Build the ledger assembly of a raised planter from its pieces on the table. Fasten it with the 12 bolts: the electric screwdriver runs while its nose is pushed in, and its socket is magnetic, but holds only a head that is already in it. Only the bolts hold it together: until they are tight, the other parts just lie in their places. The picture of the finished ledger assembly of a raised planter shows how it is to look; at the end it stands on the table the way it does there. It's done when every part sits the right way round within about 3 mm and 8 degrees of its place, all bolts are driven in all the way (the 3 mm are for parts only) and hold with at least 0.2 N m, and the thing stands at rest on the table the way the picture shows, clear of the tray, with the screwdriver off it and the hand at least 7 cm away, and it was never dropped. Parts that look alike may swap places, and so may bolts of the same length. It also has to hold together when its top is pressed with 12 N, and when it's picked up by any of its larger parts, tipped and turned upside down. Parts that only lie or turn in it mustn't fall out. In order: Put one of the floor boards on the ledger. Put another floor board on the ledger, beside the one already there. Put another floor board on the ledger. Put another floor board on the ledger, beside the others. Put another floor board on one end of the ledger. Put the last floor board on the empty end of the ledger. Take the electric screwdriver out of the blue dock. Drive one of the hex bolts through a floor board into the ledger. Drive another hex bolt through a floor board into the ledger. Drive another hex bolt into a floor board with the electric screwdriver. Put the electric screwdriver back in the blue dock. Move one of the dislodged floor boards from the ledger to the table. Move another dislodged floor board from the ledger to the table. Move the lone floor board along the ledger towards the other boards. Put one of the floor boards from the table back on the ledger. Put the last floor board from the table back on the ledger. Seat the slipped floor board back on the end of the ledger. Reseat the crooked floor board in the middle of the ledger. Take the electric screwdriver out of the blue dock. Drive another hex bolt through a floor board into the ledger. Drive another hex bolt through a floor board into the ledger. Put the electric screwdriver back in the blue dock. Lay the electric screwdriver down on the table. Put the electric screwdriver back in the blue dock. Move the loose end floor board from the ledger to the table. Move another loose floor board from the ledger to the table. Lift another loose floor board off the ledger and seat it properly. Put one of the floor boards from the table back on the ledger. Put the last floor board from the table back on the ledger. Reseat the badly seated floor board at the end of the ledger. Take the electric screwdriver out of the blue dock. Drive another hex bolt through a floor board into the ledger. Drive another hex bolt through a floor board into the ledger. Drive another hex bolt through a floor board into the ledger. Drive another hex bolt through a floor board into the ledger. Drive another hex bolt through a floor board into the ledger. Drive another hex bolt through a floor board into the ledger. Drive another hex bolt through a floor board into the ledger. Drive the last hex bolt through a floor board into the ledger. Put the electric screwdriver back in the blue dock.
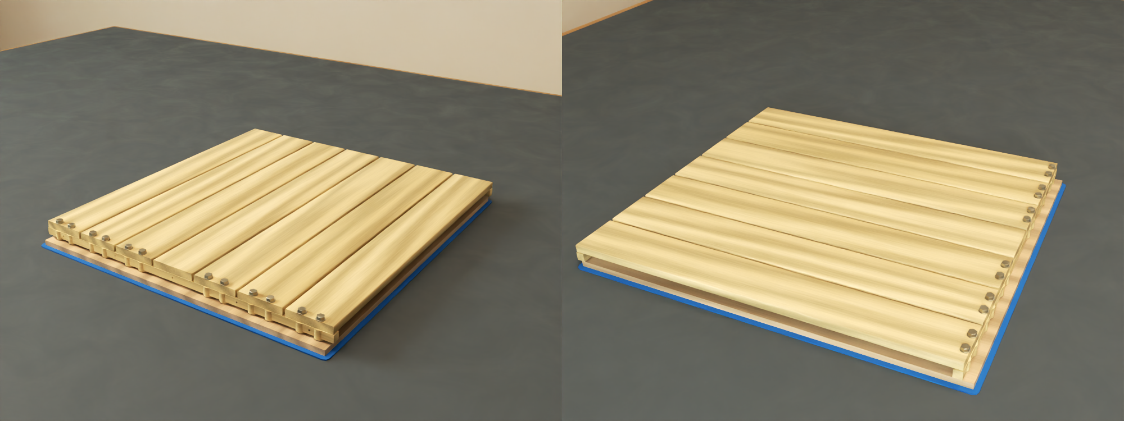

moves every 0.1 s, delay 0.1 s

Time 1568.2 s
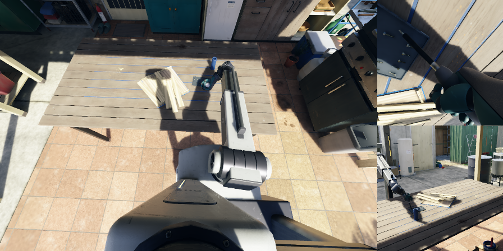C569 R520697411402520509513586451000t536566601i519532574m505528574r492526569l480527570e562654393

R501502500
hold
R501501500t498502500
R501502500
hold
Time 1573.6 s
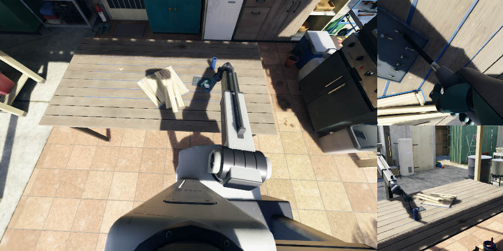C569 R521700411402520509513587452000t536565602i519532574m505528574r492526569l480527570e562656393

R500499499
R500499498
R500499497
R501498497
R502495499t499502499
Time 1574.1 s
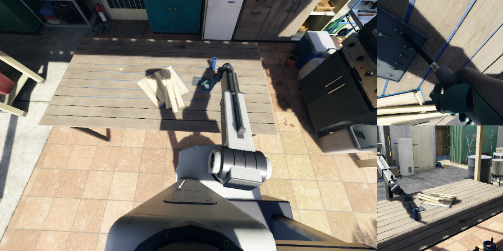C569 R520699409402520509513587452000t535566601i519532574m505528574r491526569l480527570e562656392

R505491501
R506489502
R507489503t499502500
R506490502
R506490502r500503483
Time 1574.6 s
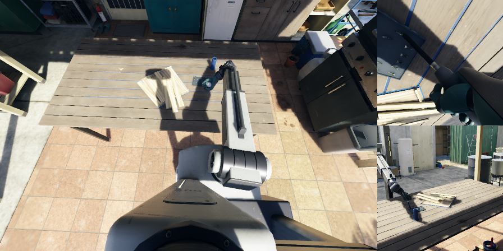C569 R523694410402520509513587452000t535565602i519532574m505528574r491526569l480527570e564651392

R504492502
R502496501l503501477
hold
hold
Rt499503498
hold
Rr500503484
hold
Rl502501478
hold
hold
hold
hold
hold
Rr499503484l503501478
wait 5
Rl502501478
Rt498502498
Rr500503484
hold
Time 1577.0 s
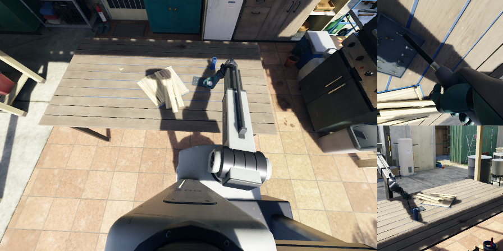C569 R524692411402520509513587452000t535566601i519532574m505528574r492526569l480527570e565650393

hold
Rt499502500
hold
hold
hold
hold
Rl503501478
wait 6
Rl502501478
hold
hold
Rt499503498
hold
hold
hold
hold
hold
Rr499503484
hold
hold
Rt498503499
hold
Rl503501478
Rr500503484
hold
hold
hold
hold
hold
Rt499503498
hold
hold
hold
Rl502501479
hold
hold
hold
hold
hold
Rt498502498
hold
hold
hold
R500496501
R497489501t499502500
R495485501
R495483501
R497486501
hold
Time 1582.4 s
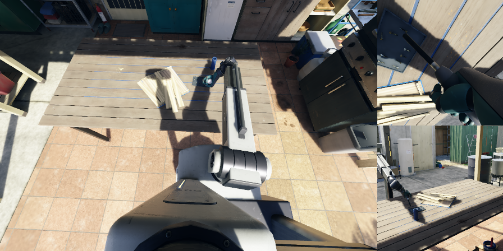C569 R522686411402520509513587452000t535565602i519532574m505528574r492526569l480527570e563644393

hold
hold
Rr499503484
hold
Rt499503498
hold
hold
hold
Rr500503484l503501478
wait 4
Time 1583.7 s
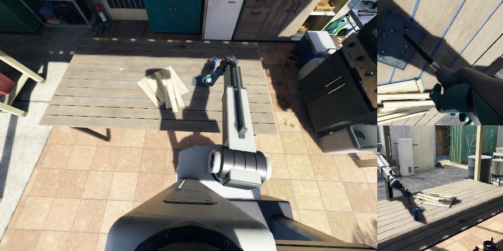C569 R522685411402520509513587452000t535565602i519532574m505528574r492526569l480527570e563644393

hold
hold
hold
Rl502501479
hold
hold
hold
hold
Rl503501479
hold
Rt498502499
hold
hold
hold
Rl502501479
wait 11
Rt499502498
hold
R501496500500499499500
R501489499501496497500t499502499l503501479
R503487497503493494500
R505491496505489491500t499502500
R506495496506487490500
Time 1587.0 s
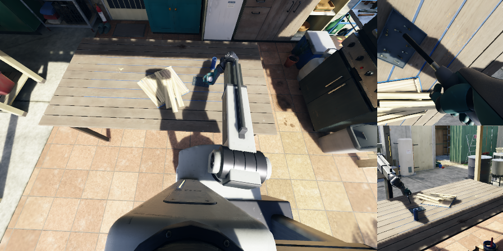C569 R523681409404527500525587458000t536565601i519532574m505528574r492526569l480527570e561638394

R507496497506486490500
R509497498505485490500
R511498499505485489500
R511499500505485489500l502501479
R512500501505484490500
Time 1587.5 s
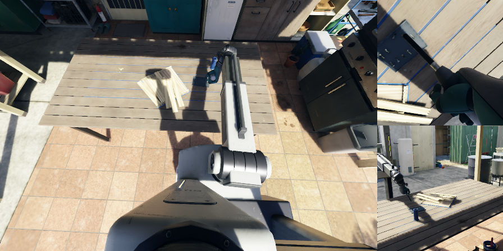C569 R529681407414546478550583477000t536565602i519532574m505528574r492526569l480527570e556631397

R513500503504485490500
R514500505504485490500
R514500506504485490500r499503484
R515500507504484489500
R515499509504484490500
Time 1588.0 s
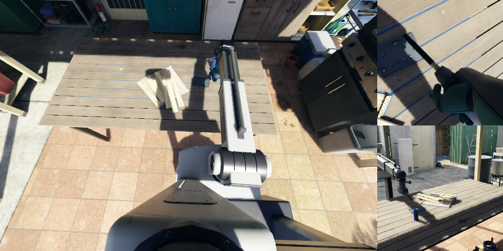C569 R537682409433562459568574500000t536565602i519532574m505528574r491526569l480527570e551627401

R515498510504485490500
R515498510503485490500t499503498
R515498510503484490500
R515498511504484490500
R515498512504484490500
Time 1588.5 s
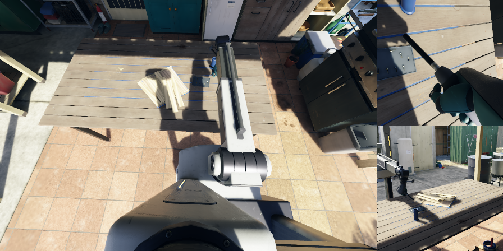C569 R546681414459574447576560525000t536565602i519532574m505528574r491526569l480527570e547624406

R515497513503484489500
R515496514503485489500
R515495515503485490500l503501479
R514495515503484490500r500503484
R514495516503484490500
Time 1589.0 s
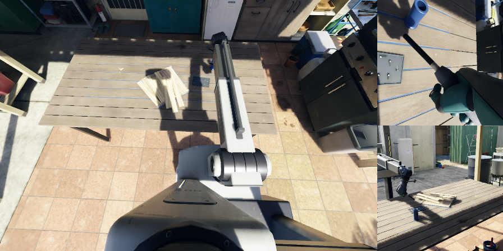C569 R555680421490581443575544550000t536565602i519532574m505528574r491526569l480527570e542623409

R513495517503484490500
R512495518503484490500
R512494519502485490500t498502499
R511494520502485490500
R510494521502484490500
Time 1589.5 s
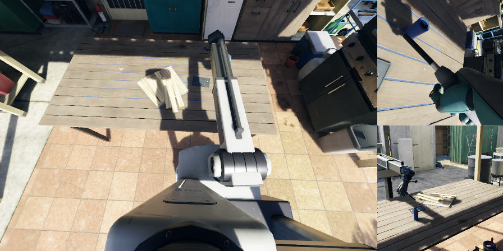C569 R563676433525582448562528573000t535565602i519532574m505528574r492526569l480527570e538624412

R509493521502484490500
R508491520502484490500
R506491520502484490500l502501479
R504491520502485490500
R503490520501485490500r500503485
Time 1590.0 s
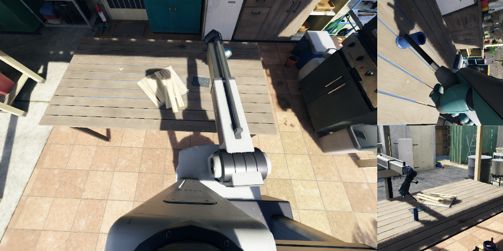C569 R567672443551576459545518588000t535565602i519532574m505528574r492526569l480527570e534625414

R503490520501484489500
R503491520501484489500
R501491520501485489500
R500490519500485489500
R498490518500485490500
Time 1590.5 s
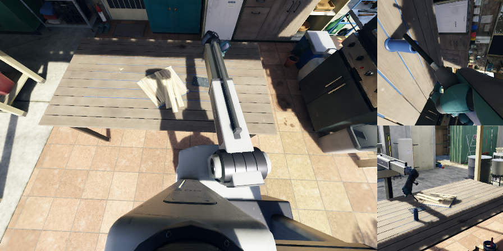C569 R569666456577561479518511598000t535565602i519532574m505528574r492526569l480527570e530627414

R496490518500485489500
R495489518500486489500
R494490518500486489500
R494491517500485489500l503501479
R493492516499485488500t499502499
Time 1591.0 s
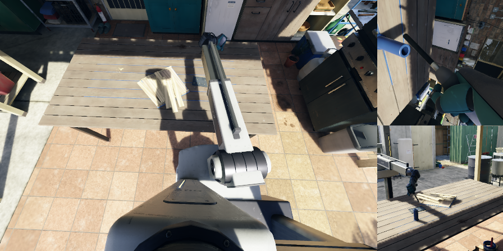C569 R566660465590544499496510599000t535565602i519532574m505528574r492526569l480527570e527629414

R491492516499486488500
R490492516499487488500
R489493515499486488500
R488494514499486488500
R486495513499486488500l502501479
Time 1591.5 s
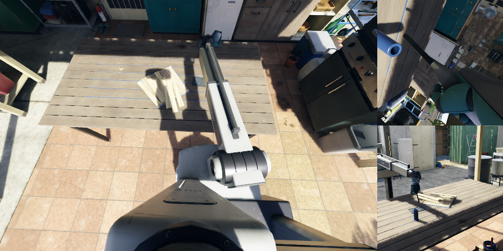C569 R560655475595520524472517595000t536565602i519532574m505528574r492526569l480527570e524633413

R486497511498487488500
R487499509499489489500
R491500506499493493500
R497500503499497497500
R500500501500499500500
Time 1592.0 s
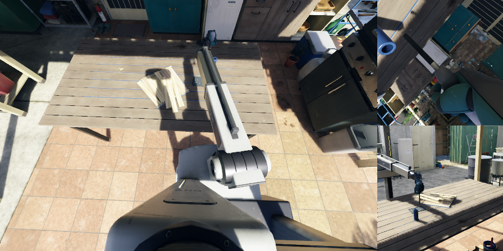C569 R554655479593507537463524590000t536565602i519532574m505528574r492526569l480527570e521637413

hold
Rr499503485
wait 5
R503500500
R510501502
R515503504
